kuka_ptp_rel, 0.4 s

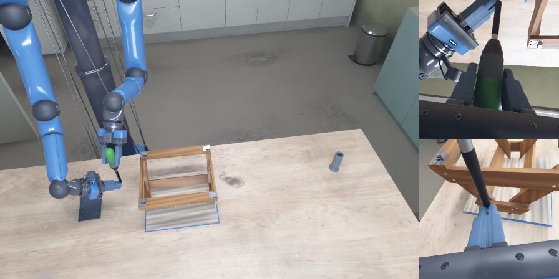R joints 10 27 43 59 -88 69, 562 -104 939, 0 87 -50, 100 -1 -1, 2. L joints -31 15 101 4 -76 -5, 566 -93 1093, 52 -39 -76, 60 80 0, 38. Torso joints 832. Base. Camera 1428 -93 2051, -60 29 -74, 46 89 -3

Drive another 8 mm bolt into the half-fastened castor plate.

R: PTP_REL {A1 -0.03, A2 0.22, A3 -0.50, A4 -0.04, A5 0.13, A6 -0.25}
R: GRIP(7.8)
L: GRIP(28.6)
